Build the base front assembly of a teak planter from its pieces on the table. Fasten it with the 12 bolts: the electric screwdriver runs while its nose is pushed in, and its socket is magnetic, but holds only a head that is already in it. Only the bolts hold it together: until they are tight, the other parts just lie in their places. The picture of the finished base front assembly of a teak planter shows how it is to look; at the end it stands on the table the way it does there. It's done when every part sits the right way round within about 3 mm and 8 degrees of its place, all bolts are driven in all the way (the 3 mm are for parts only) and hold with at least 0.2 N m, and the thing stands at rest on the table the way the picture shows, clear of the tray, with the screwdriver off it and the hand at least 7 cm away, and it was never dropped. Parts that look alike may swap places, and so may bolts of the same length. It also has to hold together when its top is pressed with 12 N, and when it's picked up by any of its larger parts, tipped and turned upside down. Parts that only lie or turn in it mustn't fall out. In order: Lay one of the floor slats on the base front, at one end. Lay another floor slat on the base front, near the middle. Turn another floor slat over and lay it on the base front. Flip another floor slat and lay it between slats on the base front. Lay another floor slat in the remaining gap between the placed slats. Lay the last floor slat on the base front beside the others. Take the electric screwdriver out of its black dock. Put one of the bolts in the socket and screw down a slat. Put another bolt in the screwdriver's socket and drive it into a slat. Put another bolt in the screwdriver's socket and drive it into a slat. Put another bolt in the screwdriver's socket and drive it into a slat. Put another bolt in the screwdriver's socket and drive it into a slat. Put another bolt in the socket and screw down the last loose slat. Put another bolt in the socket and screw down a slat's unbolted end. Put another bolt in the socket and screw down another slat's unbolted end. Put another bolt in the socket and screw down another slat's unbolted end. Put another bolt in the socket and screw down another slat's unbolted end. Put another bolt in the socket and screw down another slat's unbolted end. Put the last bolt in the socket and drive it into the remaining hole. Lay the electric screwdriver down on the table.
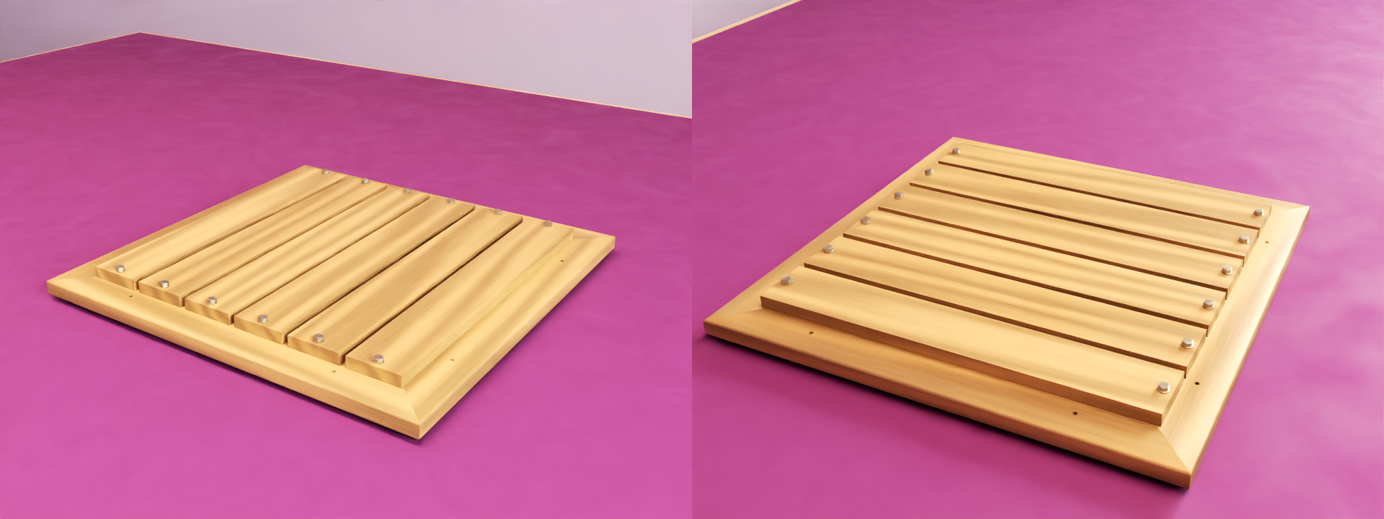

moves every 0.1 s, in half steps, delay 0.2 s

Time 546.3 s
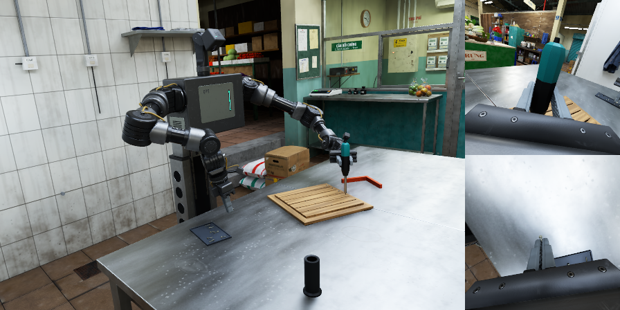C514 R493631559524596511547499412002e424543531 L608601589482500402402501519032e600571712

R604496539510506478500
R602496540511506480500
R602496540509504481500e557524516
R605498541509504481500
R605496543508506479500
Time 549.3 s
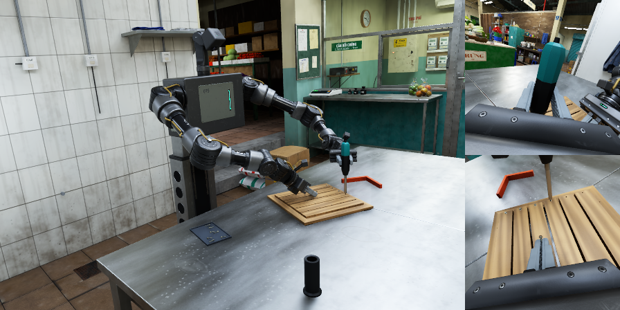C514 R578635593573564525533500405002e470572556 L608600589481500402402501519032e600570712

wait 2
L500506500
L500508500
L500510500
L500512500
hold
L500512500
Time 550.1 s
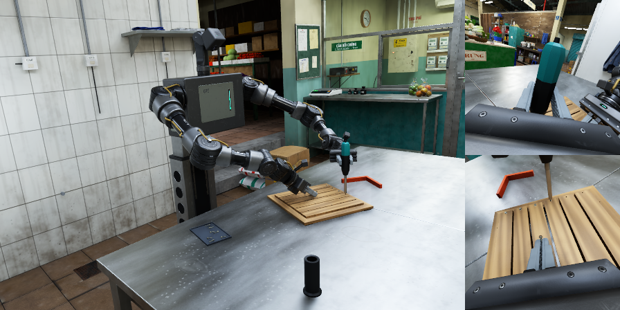C514 R578635593573564525533500405002e470572556 L608600589481500402402501519032e600570712

hold
L500512500
L500512500
hold
hold
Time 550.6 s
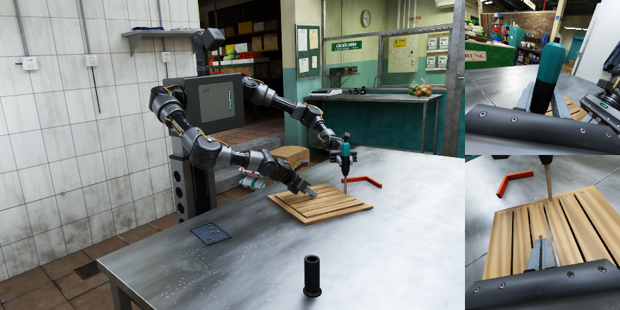C514 R578635593573564525533500405002e470572556 L608601589481500402402501519032e600571712

hold
hold
Le491518505
L500512500
L500514500
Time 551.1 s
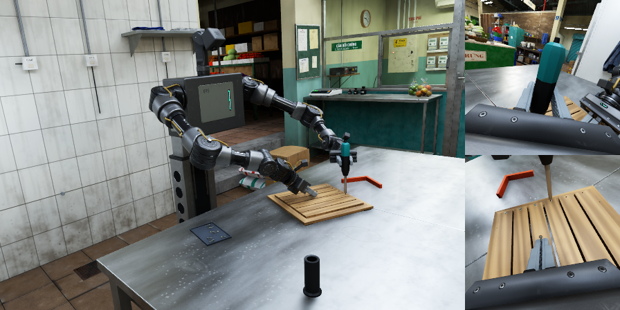C514 R578635593573564525533500405002e470572556 L608601589481500402402501519032e600572712

hold
hold
hold
L500516500
hold
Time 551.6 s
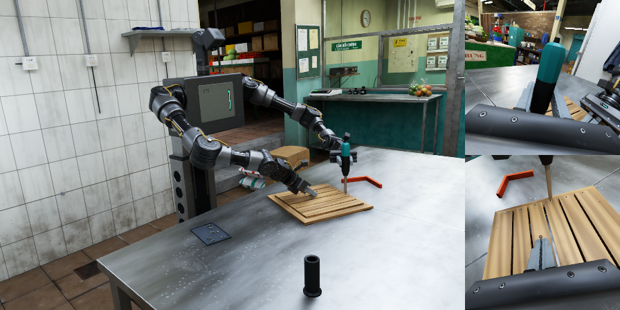C514 R578635593573564525533500405002e470572556 L608601589481500402402501519032e599572712

L500514500
hold
hold
hold
hold
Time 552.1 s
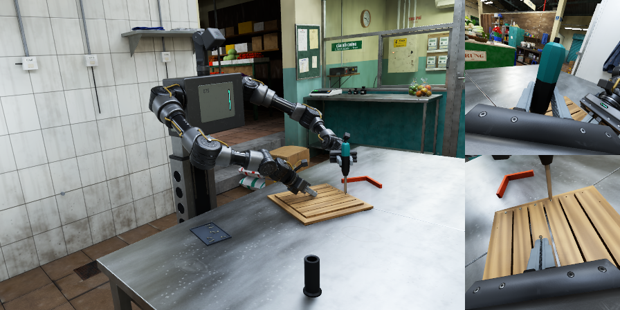C514 R578635593573564525533500405002e470572556 L608601589481500402402501519032e599573712

hold
hold
hold
hold
hold
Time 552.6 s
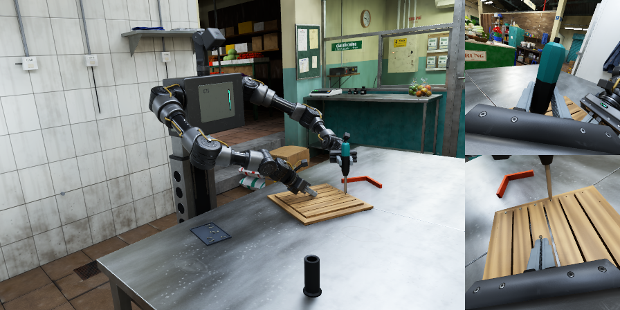C514 R578635593573564525533500405002e470572556 L608601589481500402402501519032e599573712

L499516498
hold
hold
L500514500
hold
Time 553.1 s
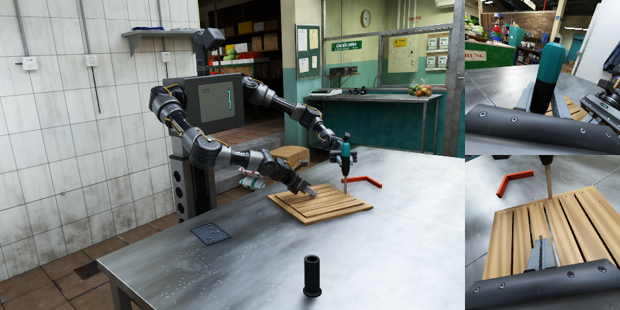C514 R578635593573564525533500405002e470572556 L608601589481500402402501519032e599572712

hold
hold
hold
hold
Le490516503
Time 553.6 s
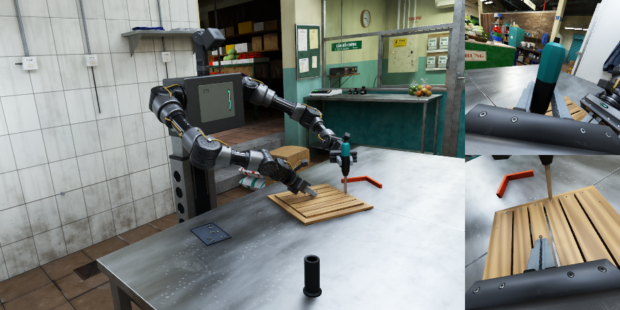C514 R578635593573564525533500405002e470572556 L608601589481500402402501519032e599573712

L500512500
L498508501
L498504501
L500502500
hold
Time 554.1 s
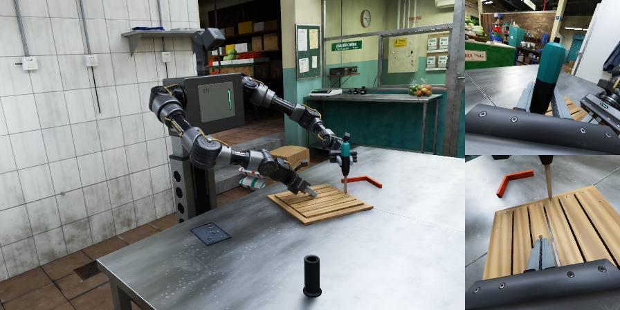C514 R578635593573564525533500405002e470572556 L608601589482500402402501518032e598574713

hold
hold
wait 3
L500510500
L500512500
L500512500
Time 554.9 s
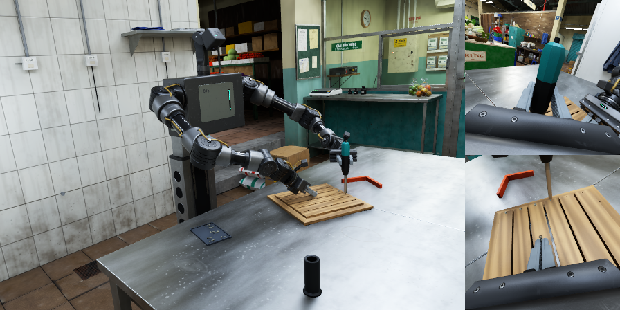C514 R578635593573564525533500405002e470571556 L608600589481500402402501519032e598574713

L500512500
L500514500
hold
hold
L500512500
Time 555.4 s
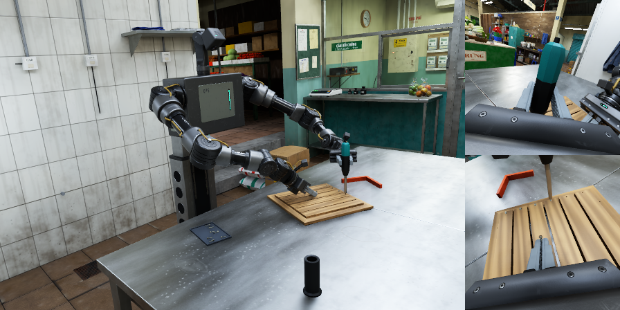C514 R578635593573564525533500405002e470571556 L608601589481500402402501519032e598574713

hold
hold
hold
hold
hold
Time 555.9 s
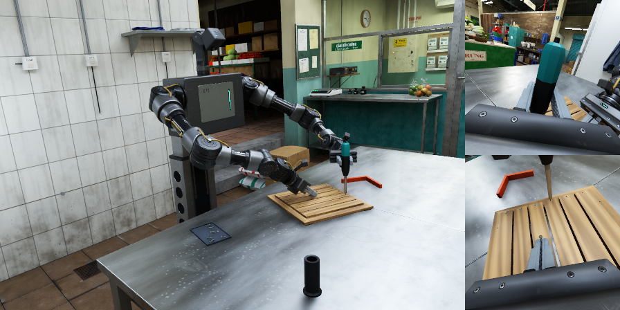C514 R578635593573564525533500405002e470572556 L608601589481500402402501519032e598574713

L500514500
hold
hold
hold
hold
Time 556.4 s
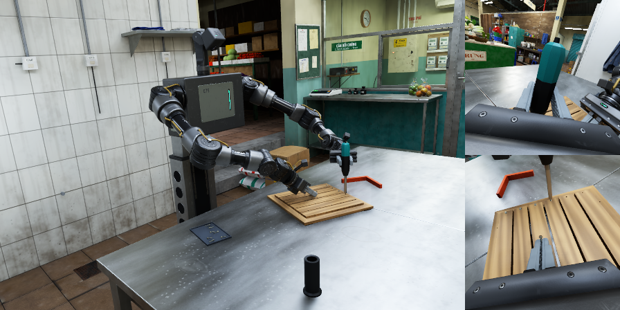C514 R578635593573564525533500405002e470572556 L608601589481500402402501519032e598574713

hold
L500516500
hold
hold
hold
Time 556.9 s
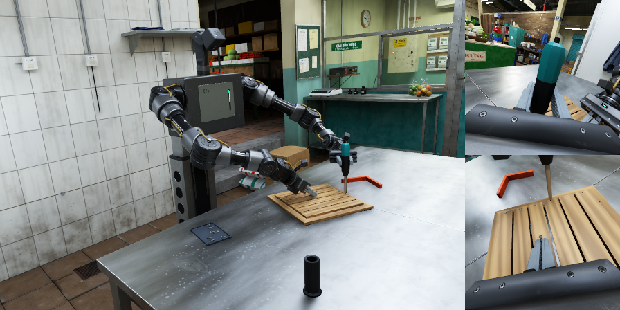C514 R578635593573564525533500405002e470572556 L608601589481500402402501519032e598574713

hold
hold
hold
L500514500
hold
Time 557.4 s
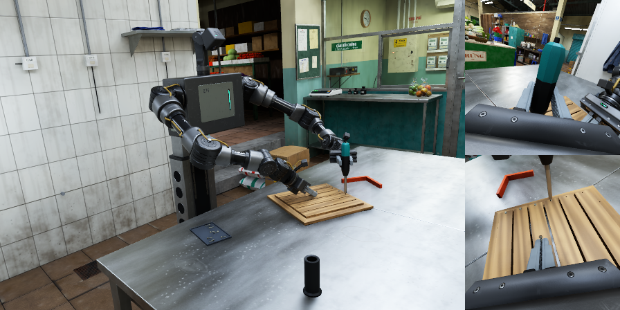C514 R578635593573564525533500405002e470572556 L608601589481500402402501519032e598574713

hold
hold
hold
hold
L499516498
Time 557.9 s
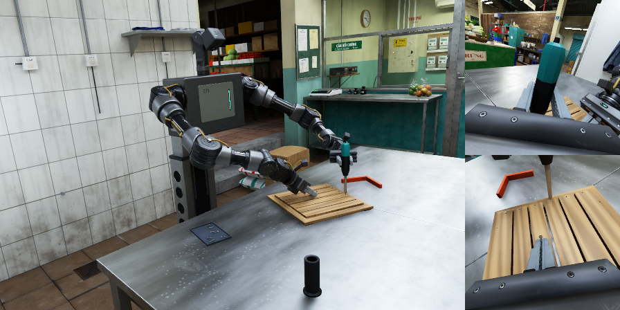C514 R578635593573564525533500405002e470572556 L608601589481500402402501519032e598574713

hold
hold
hold
hold
hold
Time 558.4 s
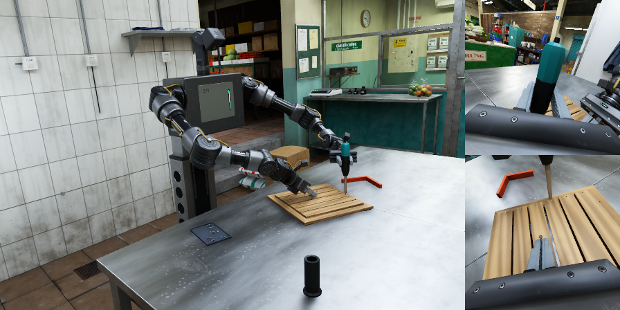C514 R578635593573564525533500405002e470572556 L608601589481500402402501519032e598574713

hold
L500514500e490518503
L500512500
L500508500
L500506500
